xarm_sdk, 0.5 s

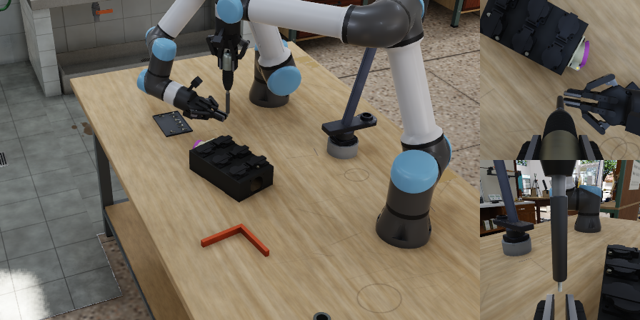R 359 -193 873, -62 76 -21, 77 63 0, 10. L 339 -169 1066, 0 2 -100, 72 -69 -1, 34. Camera 1084 1538 1946, -35 -76 -55, -91 41 2
right.set_servo_cartesian([359.1, -193.0, 873.2, -179.5, -78.1, 128.8])
right.set_gripper_position(100)
left.set_servo_cartesian([339.0, -168.9, 1066.4, -179.4, -0.7, 46.2])
left.set_gripper_position(335)

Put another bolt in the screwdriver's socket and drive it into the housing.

right.set_servo_cartesian([384.2, -234.4, 864.5, -146.3, -65.6, 96.5])
left.set_servo_cartesian([352.3, -89.4, 1068.0, -179.5, -0.6, 37.3])
left.set_gripper_position(240)
